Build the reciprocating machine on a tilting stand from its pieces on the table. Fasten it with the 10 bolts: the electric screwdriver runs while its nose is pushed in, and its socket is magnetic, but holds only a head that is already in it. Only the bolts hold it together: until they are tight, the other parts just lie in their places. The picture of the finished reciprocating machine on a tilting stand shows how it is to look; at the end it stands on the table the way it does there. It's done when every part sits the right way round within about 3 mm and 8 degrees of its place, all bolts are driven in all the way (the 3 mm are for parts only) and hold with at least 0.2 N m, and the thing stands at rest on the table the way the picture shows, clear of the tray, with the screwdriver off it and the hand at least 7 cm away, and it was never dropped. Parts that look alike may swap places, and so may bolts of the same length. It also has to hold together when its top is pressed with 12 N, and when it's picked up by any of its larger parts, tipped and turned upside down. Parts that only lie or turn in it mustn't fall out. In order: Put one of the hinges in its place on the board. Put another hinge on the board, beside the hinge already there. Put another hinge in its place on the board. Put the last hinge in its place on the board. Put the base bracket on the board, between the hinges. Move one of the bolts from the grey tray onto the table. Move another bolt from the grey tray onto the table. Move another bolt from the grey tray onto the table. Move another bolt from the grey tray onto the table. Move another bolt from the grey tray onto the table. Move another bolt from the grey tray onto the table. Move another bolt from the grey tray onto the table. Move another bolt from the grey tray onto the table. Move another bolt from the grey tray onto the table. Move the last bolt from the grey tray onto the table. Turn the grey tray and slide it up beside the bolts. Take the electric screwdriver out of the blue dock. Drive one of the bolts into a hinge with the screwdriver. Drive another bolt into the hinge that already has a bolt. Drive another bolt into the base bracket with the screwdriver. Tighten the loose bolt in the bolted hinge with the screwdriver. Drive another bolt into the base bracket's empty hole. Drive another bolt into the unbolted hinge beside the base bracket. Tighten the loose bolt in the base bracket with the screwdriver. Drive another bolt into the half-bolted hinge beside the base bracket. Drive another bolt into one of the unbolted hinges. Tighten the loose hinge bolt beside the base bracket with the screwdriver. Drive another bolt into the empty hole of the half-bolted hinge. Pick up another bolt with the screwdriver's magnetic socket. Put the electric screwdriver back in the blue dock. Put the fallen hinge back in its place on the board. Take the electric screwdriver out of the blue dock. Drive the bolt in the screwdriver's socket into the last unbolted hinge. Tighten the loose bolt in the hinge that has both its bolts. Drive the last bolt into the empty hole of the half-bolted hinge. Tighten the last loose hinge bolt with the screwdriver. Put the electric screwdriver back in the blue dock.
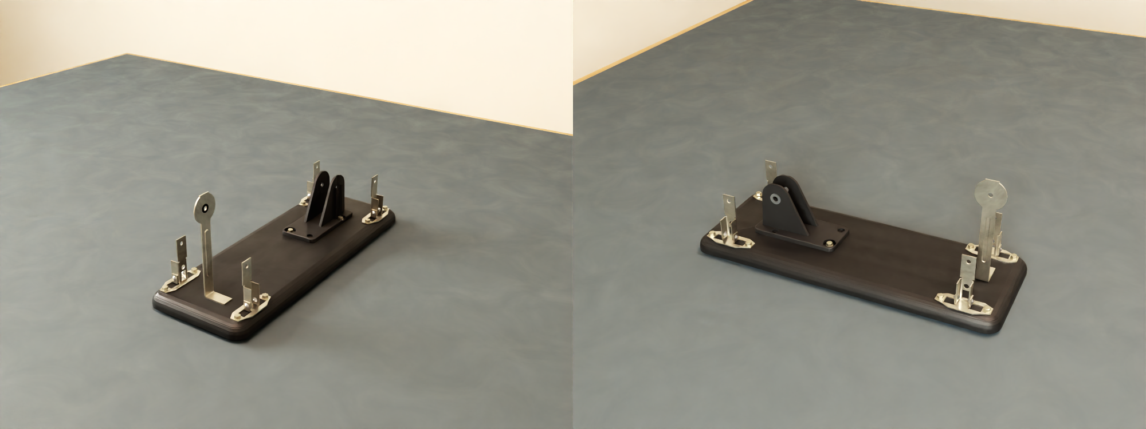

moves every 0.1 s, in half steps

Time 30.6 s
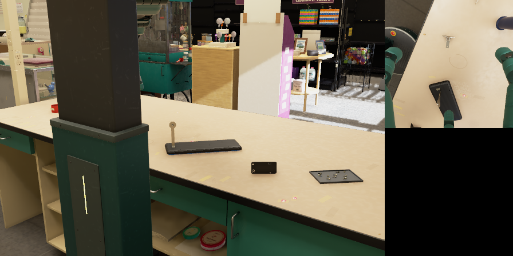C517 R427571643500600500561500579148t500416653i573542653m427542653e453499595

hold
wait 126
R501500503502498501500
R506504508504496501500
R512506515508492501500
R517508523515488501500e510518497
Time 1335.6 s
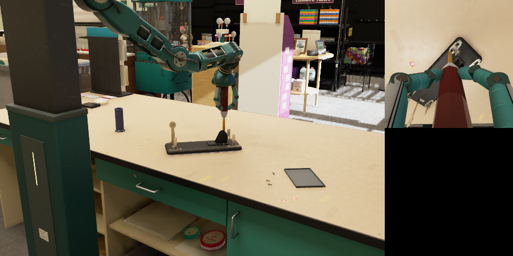C517 R533594645500600501536501407024t500481651i520512651m485509651e484537592

R500506500t502515493i462490476m528494484
R498508499t502514493i462490476m528494484
R499512497t502514493i462490477m528494485
R499514497t502515493i462490477m528494485
R500512500t502515493i462490477m528494485
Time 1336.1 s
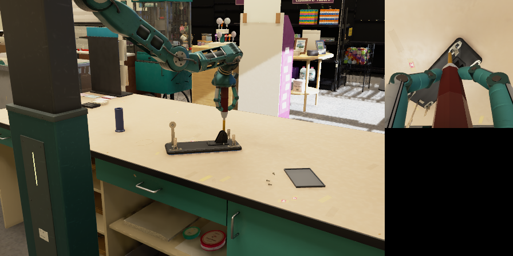C517 R533594645500600501536501407024t500481651i520512651m485509651e484537592

R498512499499500502500t502515493i462490477m528494485
Rt502514493i462490477m528494485
R498508499t502515493i462490477m528494485
R496508499t502515493i462490477m528494485
Rt502515493i462490477m528494485
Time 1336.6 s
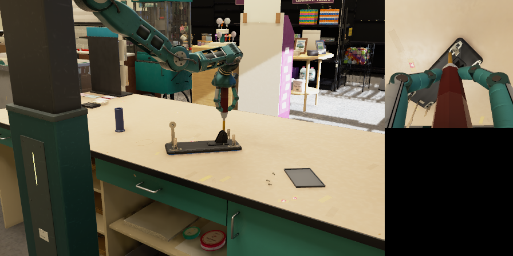C517 R533595645500600501536501407024t500481651i520512651m485509651e484537592

R497508497t502515493i462490477m528494485
Rt502515493i462490477m528494485
R501508498t502515493i462490477m528494485
Rt502515493i462490477m528494485
R501506498t502515493i462490477m528494485
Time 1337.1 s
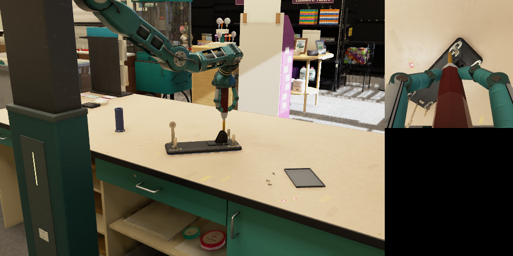C517 R533595645500600501536501407024t500481651i520512651m485509651e484537592

R501506498t502515493i462490477m528494485
R500506500t502515493i462490477m528494485
Rt502515493i462490477m528494485
R497508501t502515493i462490477m528494485
Rt502515493i462490477m528494485
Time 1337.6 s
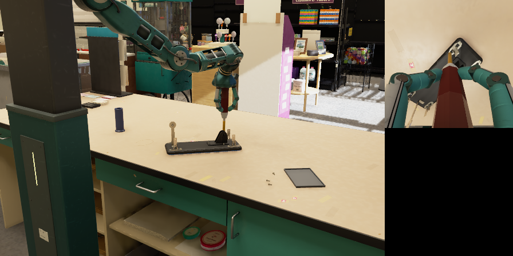C517 R533595645500600501536501407024t500481651i520512651m485509651e484536592

R496508499t502515493i462490477m528494485
R496510499t502515493i462490477m528494485
Rt502515493i462490477m528494485
R498510499t502515493i462490477m528494485
R499512497t502515493i462490477m528494485
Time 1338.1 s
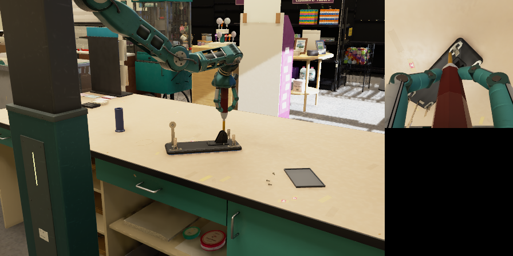C517 R533595645500600501536501407024t500481651i520512651m485509651e484537592

Rt502515493i462490477m528494485
R498512499t502515493i462490477m528494485
Rt502515493i462490477m528494485
Rt502515493i462490477m528494485
Rt502515493i462490477m528494485
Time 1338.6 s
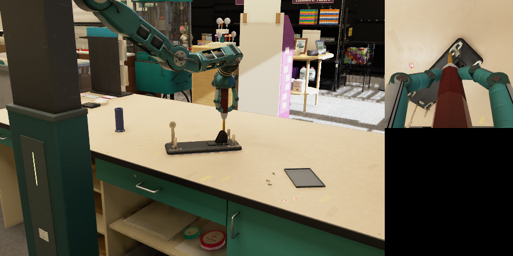C517 R533596645500600501536501407024t500481651i520512651m485509651e484536592

Rt502515493i462490477m528494485
R499510497t502515493i462490477m528494485
Rt502515493i462490477m528494485
Rt502515493i462490477m528494485
Rt502515493i462490477m528494485
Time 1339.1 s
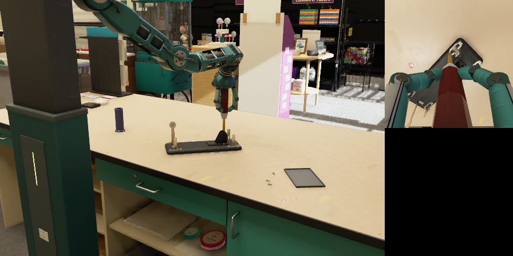C517 R533596645500600501537501407024t500481651i521512651m485509651e484536592

Rt502515493i462490477m528494485
Rt502515493i462490477m528494485
Rt502515493i462490477m528494485
Rt502515493i462490477m528494485
Rt502515493i462490477m528494485
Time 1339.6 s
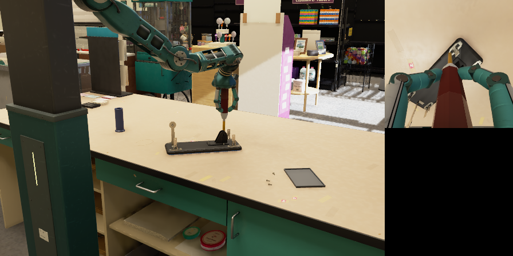C517 R533596645500600501536501407024t500481651i521512651m485509651e484536592

Rt502515493i462490477m528494485
Rt502515493i462490477m528494485
Rt502515493i462490477m528494485
Rt502515493i462490477m528494485
Rt502515493i462490477m528494485
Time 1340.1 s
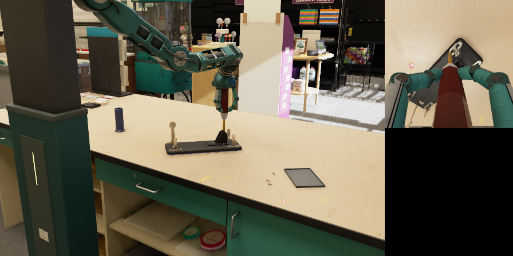C517 R533596645500600501536501407024t500481651i521512651m485509651e484536592

Rt502515493i462490477m528494485
Rt502515493i462490477m528494485
Rt502515493i462490477m528494485
Rt502515493i462490477m528494485
Rt502515493i462490477m528494485
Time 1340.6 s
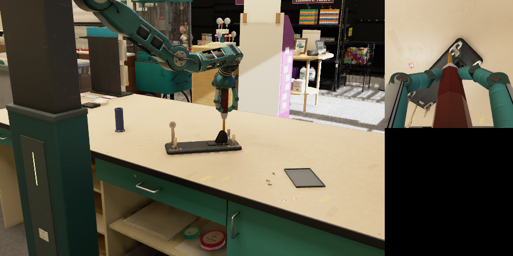C517 R533596645500600501536501407024t500481651i521512651m485509651e484536592

Rt502515493i462490477m528494485
Rt502515493i462490477m528494485
Rt502515493i462490477m528494485
Rt502515493i462490477m528494485
Rt502515493i462490477m528494485
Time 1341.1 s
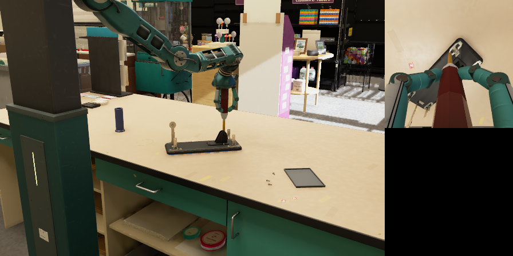C517 R533596645500600501536501407024t500481651i521512651m485509651e484536592

Rt502515493i462490477m528494485
Rt502515493i462490477m528494485
Rt502515493i462490477m528494485
Rt502515493i462490477m528494485
Rt502515493i462490477m528494485
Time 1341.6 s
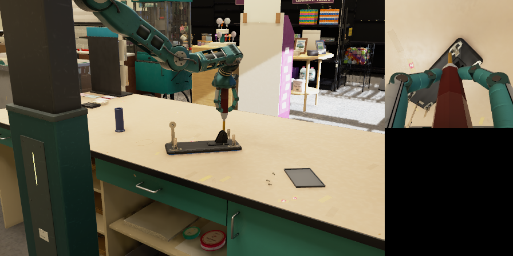C517 R533596645500600501536501407024t500481651i521512651m485509651e484536592

Rt502515493i462490477m528494485
Rt502515493i462490477m528494485
Rt502515493i462490477m528494485
Rt502515493i462490477m528494485
Rt502515493i462490477m527494485
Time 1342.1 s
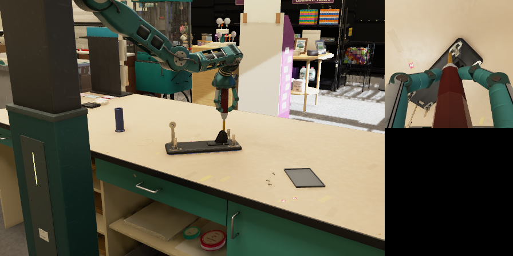C517 R533596645500600501536501407024t500481651i521512651m485509651e484536592

Rt502515493i462490477m527494485
Rt502515493i462490477m528494485
Rt502515493i462490477m528494485
Rt502515493i462490477m527494485
Rt502515493i462490477m527494485
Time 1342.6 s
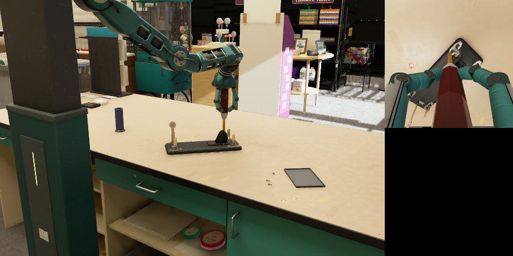C517 R533596645500600501536501407024t500481651i521512651m485509651e484536592

Rt502515493i462490477m527494485
Rt502515493i462490477m527494485
Rt502515493i462490477m527494485
R498508499t502515493i462490477m527494485
R498488499t502515493i462490477m527494485
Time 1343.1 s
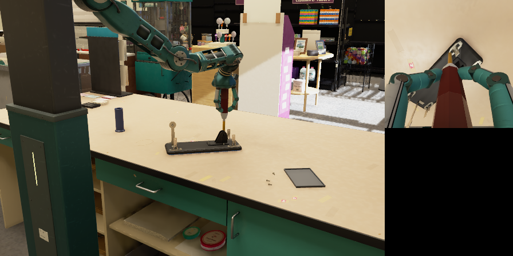C517 R533595645500600501536501407024t500481651i521512651m485509651e484536592

R498462499t502515493i462490477m527494485
R498430499t502515493i462490477m528494485
R499406496503500499500t502515493i462490477m528494485
R494422464512502496500t502515493i462490477m528494485
R489452428524504493500t502515492i462490476m528494484
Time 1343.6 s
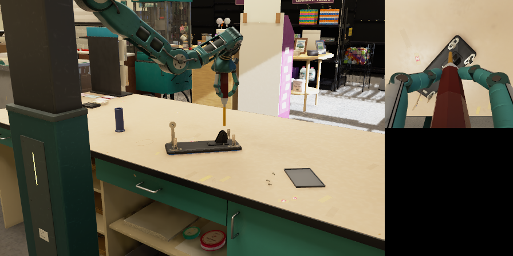C517 R533579643501600505536504407024t500480651i520512651m485509651e484539590

R485480404531504492500t502515492i462490476m528494484
R485492397534506489500t502515492i462490476m528494484
R485500399533508484500t502515493i462490477m528494485
R485502405530512481500t502515493i462490477m528494485
R486502408528516480500t502515493i462490477m528494485
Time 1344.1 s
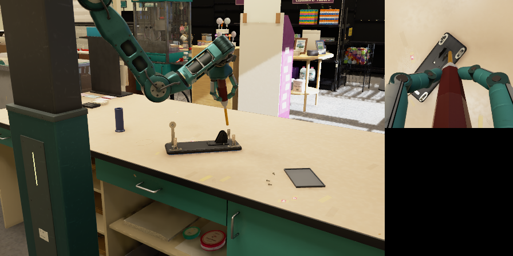C517 R529576615517592535531529409024t500480651i520512651m485509651e469558567

R485502410526516480500t502515493i462490477m528494485
R486500414523518478500t502515492i462490476m528494484
R486500419521522478500t502515492i462490476m528494484
R488502421517524476500t502515492i462490476m528494484
R487502423515524476500t502515493i462490477m528494485
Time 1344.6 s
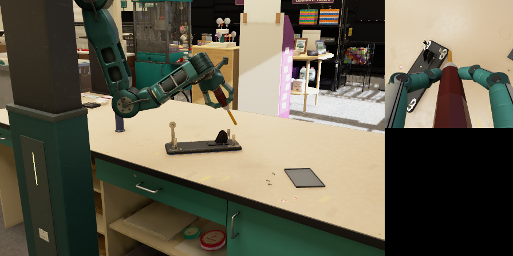C517 R527576593544577547521542412024t500481651i520512651m485509651e448568555

R486502427513524475500t502515493i462490477m528494484
R487502430511526476500t502515493i462490477m528494484
R486502431509528475500t502515493i462490477m528494484
R487502434506530477500t502515493i462490477m528494484
R487502434505530479500t502515493i462490477m528494484
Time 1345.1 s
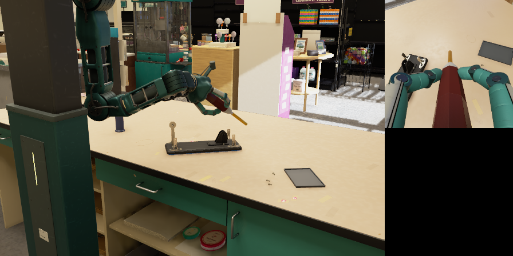C517 R524576576568561540510546412024t500480651i520512651m485509651e427570555

R489502437504530478500t502515493i462490477m528494484
R490502437501532479500t502515493i462490477m528494484
R490502439498532480500t502515493i462490477m528494484
R490502439498534480500t502515493i462490477m528494484
R489504441498534482500t502515493i462490477m528494484
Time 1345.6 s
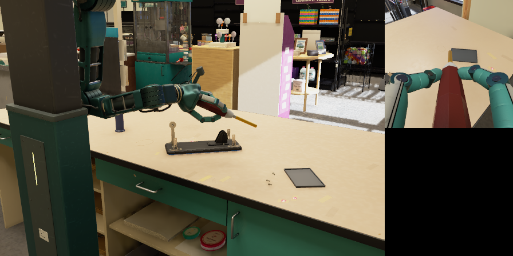C517 R522577557588544515491548413024t500480651i520512651m485509651e413569563

R491530448497530484500t502515493i462490477m528494484
R492562457496524486500t502515493i462490477m528494484
R495588473497516490500t502515493i462490477m528494484
R497600490t502515493i462490477m528494484
R499604497t502515493i462490477m528494484
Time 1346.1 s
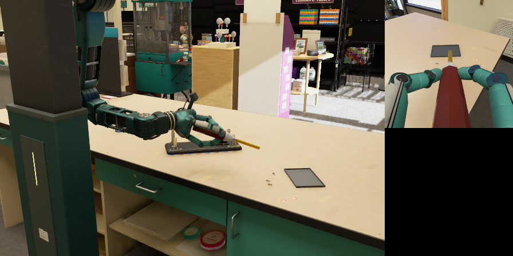C517 R521597548593536501482547414024t500480651i520512651m485509651e409567566

R500604500t502515493i462490477m528494484
R500594500t502515493i462490477m528494484
R500578500t502515493i462490477m528494484
R504556499t502515493i462490477m528494484
R508540501t502515493i462490477m528494484
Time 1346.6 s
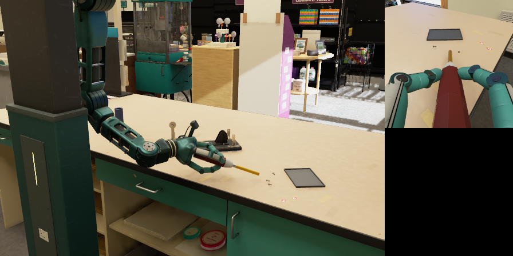C517 R522618548593536500482547414024t500480651i520512651m485509651e416569561

R506522500t502515493i462490477m528494484
Rt502515493i462490477m528494484
Rt502515493i462490477m528494484
Rt502515493i462490477m528494484
Rt502515493i462490477m528494484
Rt502515493i462490477m528494484
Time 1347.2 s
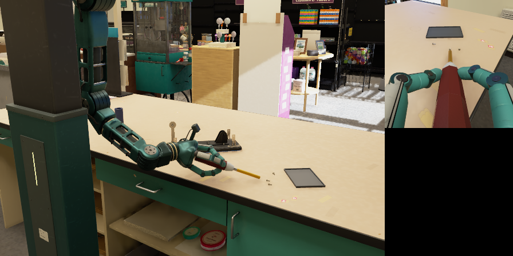C517 R522620548593536501482547414024t500480651i520512651m485509651e418570560

Rt502515493i462490477m528494484
Rt502515493i462490477m528494484
Rt502515493i462490477m528494484
Rt502515493i462490477m528494484
Rt502515493i462490477m528494484
Rt502515493i462490477m528494484
Rt502515493i462490477m528494484
Rt502515493i462490477m528494484
Rt502515493i462490477m528494484
Rt502515493i462490477m528494484
Rt502515493i462490477m528494484
Rt502515493i462490477m528494484
Rt502515493i462490477m528494484
Rt502515493i462490477m528494484
Rt502515493i462490477m528494484
Rt502515493i462490477m528494484
Rt502515493i462490477m528494484
Rt502515493i462490477m528494484
Rt502515493i462490477m528494484
Rt502515493i462490477m528494484
Rt502515493i462490477m528494484
Rt502515493i462490477m528494484
Rt502515493i462490477m528494484
Rt502515493i462490477m528494484
Rt502515493i462490477m528494484
Rt502515493i462490477m528494484
Rt502515493i462490477m528494484
Rt502515493i462490477m528493484
Rt502515493i462490477m528493484
Rt502515493i462490477m528493484
Rt502515493i462490477m528493484
R502498501t502515493i462490477m528493484
R515498501501500504500t502515493i462490477m528493484
R527496503t502515493i462490477m528493483
R528498510501500504500t502515493i462490477m528493483
R523502519t502515493i462490477m528493483
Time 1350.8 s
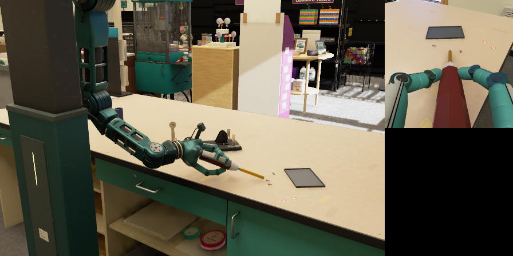C517 R527620549592539501481547414024t500480651i520512651m485509651e420570558

R516504516t502515493i462490477m528493484
R511504506t502515493i462490477m528494484
R507502498t502515493i462490477m528493484
R502500494t502515493i462490477m528493484
R498500493t502515493i462490477m528493483
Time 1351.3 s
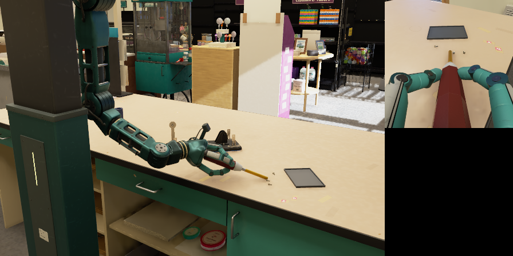C517 R530621551592539501481547414024t500480651i520512651m485509651e422570557

R498500493t502515493i462490477m528493483
Rt502515492i462490477m528493483
Rt502515493i462490477m528493484
R499498502t502515493i462490477m528493484
R498498506t502515493i462490477m528493483
